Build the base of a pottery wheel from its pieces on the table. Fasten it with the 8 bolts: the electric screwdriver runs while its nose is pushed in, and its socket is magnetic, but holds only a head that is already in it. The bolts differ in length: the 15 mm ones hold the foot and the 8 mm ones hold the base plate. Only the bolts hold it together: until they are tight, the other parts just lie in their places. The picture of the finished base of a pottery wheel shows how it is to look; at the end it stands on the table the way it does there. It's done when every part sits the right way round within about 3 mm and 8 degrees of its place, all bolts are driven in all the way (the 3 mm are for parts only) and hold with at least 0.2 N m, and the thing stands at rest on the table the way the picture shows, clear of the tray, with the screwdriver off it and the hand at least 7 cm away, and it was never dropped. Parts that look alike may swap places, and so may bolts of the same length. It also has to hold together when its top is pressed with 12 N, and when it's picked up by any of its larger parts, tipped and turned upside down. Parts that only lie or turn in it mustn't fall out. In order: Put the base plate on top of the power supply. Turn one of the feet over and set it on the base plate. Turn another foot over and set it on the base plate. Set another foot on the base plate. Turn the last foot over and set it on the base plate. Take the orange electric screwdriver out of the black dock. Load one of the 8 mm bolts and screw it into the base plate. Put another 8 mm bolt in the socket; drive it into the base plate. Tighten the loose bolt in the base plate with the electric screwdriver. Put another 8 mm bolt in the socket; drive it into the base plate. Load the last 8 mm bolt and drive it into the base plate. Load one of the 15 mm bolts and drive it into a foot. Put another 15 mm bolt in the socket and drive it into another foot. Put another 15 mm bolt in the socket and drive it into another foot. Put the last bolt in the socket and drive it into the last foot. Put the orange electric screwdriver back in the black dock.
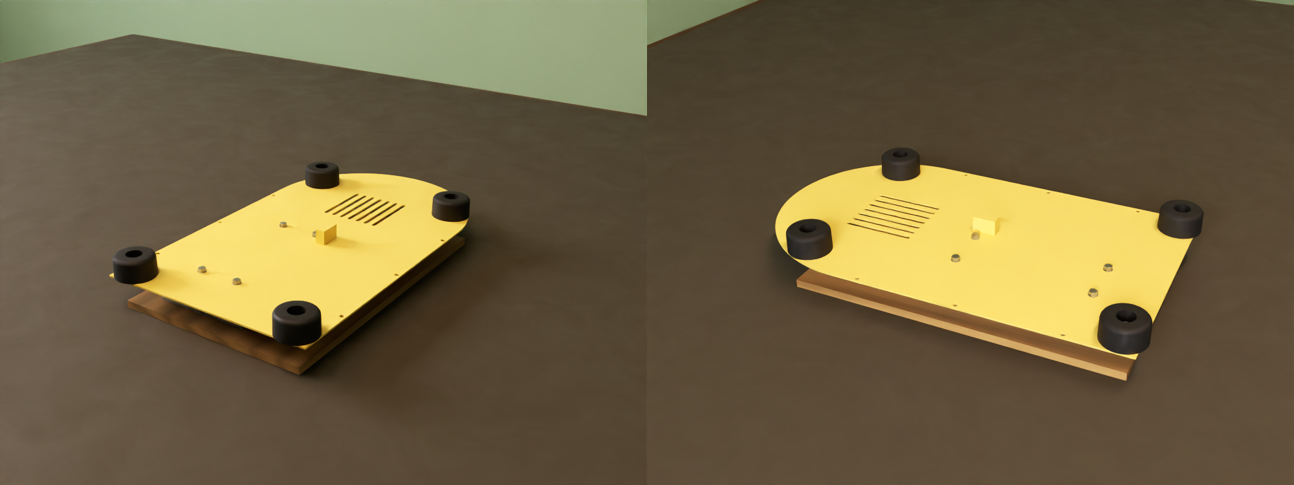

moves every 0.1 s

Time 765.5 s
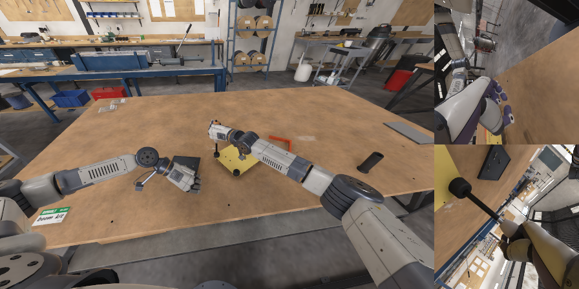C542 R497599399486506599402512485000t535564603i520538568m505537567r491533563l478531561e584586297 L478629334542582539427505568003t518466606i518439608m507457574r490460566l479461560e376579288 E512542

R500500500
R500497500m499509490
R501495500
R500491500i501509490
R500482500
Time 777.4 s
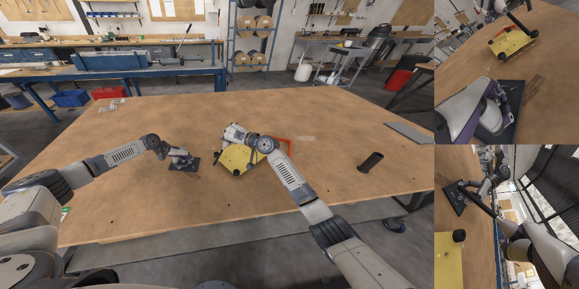C542 R511607388476556579411456505000t535564603i520538567m505537568r491533563l478531561e580610281 L459644371514598488416506447000t518464605i519442607m507456567r490460560l479460555e387584299 E512542

Lr500499499l500499499
L500502500i500501500
Li500501500
Lt500499501
Li500501500
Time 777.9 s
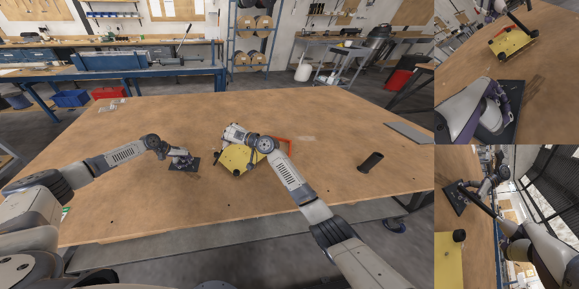C542 R511607388476556579411456505000t535564603i520538568m505537568r491533564l478531561e580610281 L459644371514598488416506447000t518462604i519444607m507456566r490459559l478459554e387584299 E512542

Rr499510489 L500502500i500501500
Li500501500
Lt499499501i500501500
hold
Li500501500
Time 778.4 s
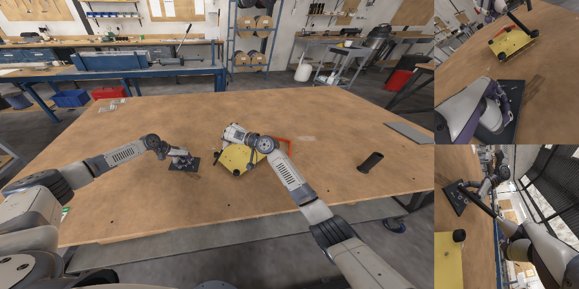C542 R511607388476556579411456505000t535564603i520538568m505537568r491533564l478531561e580610281 L459644371514598488416506447000t518460604i519445607m507456566r490459559l478459554e387584299 E512542

hold
Li500502500
Lt500499500
Rr498510489l500508485
hold
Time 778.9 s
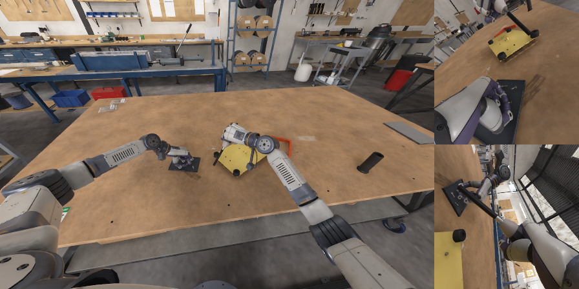C542 R511607388476556579411456505000t535564603i520538567m505537568r491533564l478531561e580610281 L459644371514598488416506447000t518460605i519446607m507456566r490459559l478459554e387584299 E512542

hold
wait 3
L500501500t500497499i501503498m500499499r500499499l500500499
L500499500m500499498r500499498l500499498
Rr499510489 L501497500500504500500t500496499m500499498
L501494500500511500500i500503499m500499498r499499498l500499498
